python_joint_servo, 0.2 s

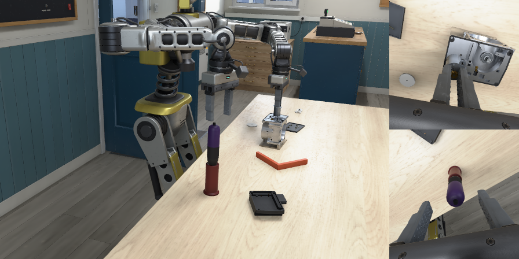R joints 65 97 -61 115 94 -92 -140, 317 -444 1014, 0 0 -100, -35 -94 0, 70. L joints 84 34 -96 107 -98 83 68, 405 106 917, 0 1 -100, -10 -100 -1, 11. Torso joints 441. Base. Camera 615 -1488 1338, -31 89 -33, 94 34 3
right.servo_j([1.136, 1.685, -1.073, 2.006, 1.648, -1.608, -2.447])
right.gripper.move(0.070)
left.servo_j([1.461, 0.596, -1.670, 1.872, -1.714, 1.452, 1.192])
left.gripper.move(0.011)
torso.move(0.441)
base.move(0.000, 0.000, 0.000)

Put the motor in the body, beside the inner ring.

right.servo_j([1.136, 1.686, -1.074, 2.007, 1.649, -1.607, -2.447])
left.servo_j([1.452, 0.599, -1.676, 1.872, -1.725, 1.444, 1.191])
left.gripper.move(0.000)
